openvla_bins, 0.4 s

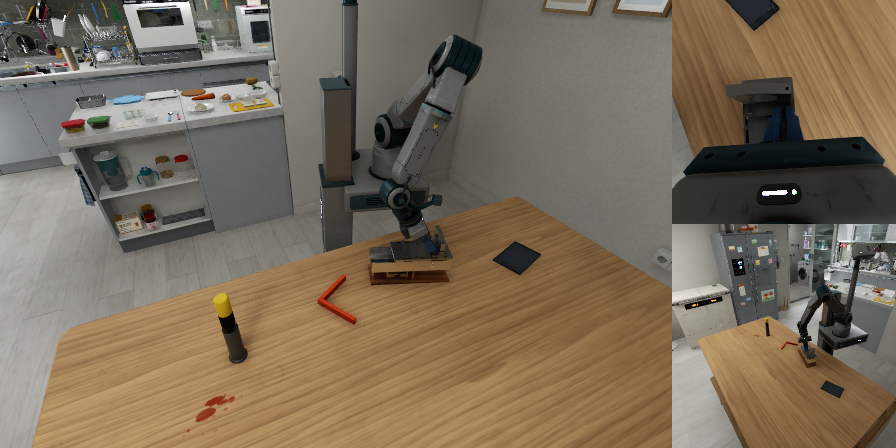R 285 67 1047, 56 66 50, 5 57 -82, 6. Base. Camera 811, -2 -81 -59

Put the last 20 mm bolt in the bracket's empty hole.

129 129 127 128 128 128 0 128 128 128
